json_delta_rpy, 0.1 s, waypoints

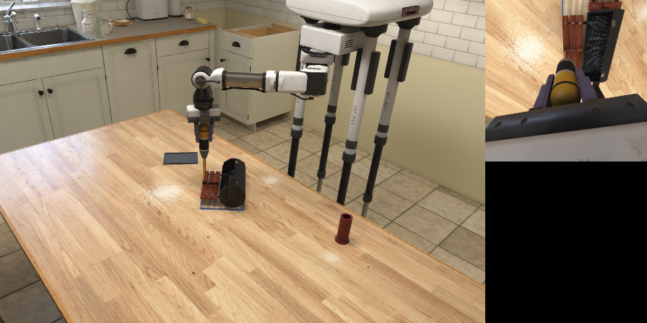R 785 -40 237, -1 0 -100, -86 51 1, 36. Base. Camera 1571 998 891, -60 -63 -50, -74 67 4

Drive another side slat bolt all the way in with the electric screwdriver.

{"arm": {"position": {"x": 20.5, "y": 21.6, "z": 0.2}, "rotation": {"roll": 0.2, "pitch": -0.4, "yaw": 0.8}, "grip": 0.00}, "base": {"forward": 0.0, "left": 0.6, "turn_left": 0.0}}
